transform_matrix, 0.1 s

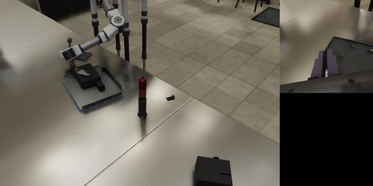R 582 29 31, -56 -69 -46, -78 63 0, 6. Base. Camera 1483 1201 856, -64 -43 -64, -56 83 0
matrix: -0.292 -0.779 -0.555 0.582 -0.357 0.627 -0.692 0.029 0.887 -0.004 -0.461 0.031; gripper: 0.006
base: 0.000 0.000 0.000

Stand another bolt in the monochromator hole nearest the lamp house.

matrix: -0.288 -0.781 -0.554 0.582 -0.362 0.624 -0.693 0.029 0.887 0.001 -0.462 0.031; gripper: 0.000
